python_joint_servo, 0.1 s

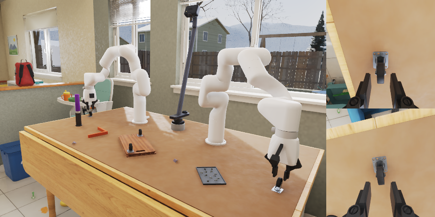R joints -21 12 -47 132 14 41 24, 231 -745 89, 0 0 -100, -98 20 0, 32. L joints -43 24 -12 113 7 44 -64, 367 763 72, 0 0 -100, -8 -100 0, 32. Camera 1305 929 500, -76 -62 -21, -64 77 2
right.servo_j([-0.370, 0.214, -0.814, 2.298, 0.240, 0.710, 0.419])
right.gripper.move(0.032)
left.servo_j([-0.754, 0.417, -0.211, 1.979, 0.121, 0.763, -1.117])
left.gripper.move(0.032)

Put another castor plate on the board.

left.servo_j([-0.757, 0.435, -0.207, 1.985, 0.127, 0.738, -1.122])
